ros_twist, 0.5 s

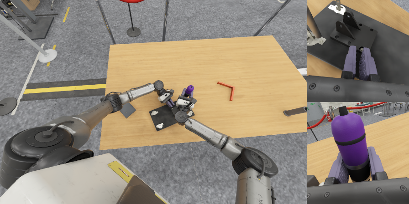R 569 17 945, 96 28 3, 28 -96 0, 36. L 499 67 795, -21 -87 -45, -97 23 -1, 11. Base. Head 34 68. Camera 207 31 1514, 30 20 -93, 56 -83 0

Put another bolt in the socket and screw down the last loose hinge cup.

right_twist: {linear: {x: 0.000, y: 0.000, z: 0.067}, angular: {x: 0.00, y: 0.00, z: 0.00}}
right_gripper: {position: 0.000}
left_twist: {linear: {x: 0.000, y: 0.000, z: 0.000}, angular: {x: 0.00, y: 0.00, z: 0.00}}
left_gripper: {position: 0.011}
cmd_vel: {linear: {x: 0.000, y: 0.000}, angular: {z: 0.000}}
head: {pan: 0.00, tilt: 0.00}
